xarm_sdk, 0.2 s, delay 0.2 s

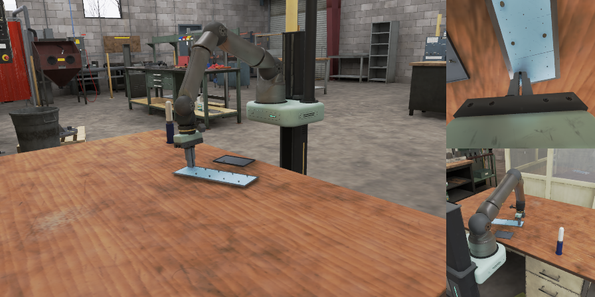R 612 147 784, -1 8 -100, 98 20 0, 5. Base. Camera 1337 1318 1209, -58 -77 -26, -79 61 -3
arm.set_servo_cartesian([611.6, 147.0, 784.1, 179.8, -4.6, 101.6])
arm.set_gripper_position(37)
base.move(0.0, 0.0, 0.0)

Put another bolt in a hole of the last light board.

arm.set_servo_cartesian([610.6, 147.2, 781.1, 179.9, -4.5, 99.2])
arm.set_gripper_position(35)
